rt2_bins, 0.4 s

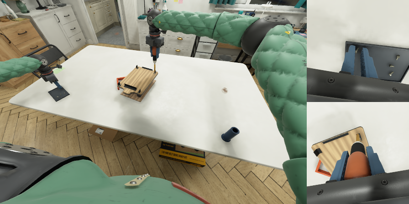R 866 197 223, -2 -2 -100, -32 -95 2, 34. L 592 892 21, -1 1 -100, -52 -85 0, 13. Camera 138 28 603, 63 15 -76, 24 -97 0

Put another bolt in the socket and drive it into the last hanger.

0 128 128 130 128 128 129 255 128 128 125 128 128 128 226
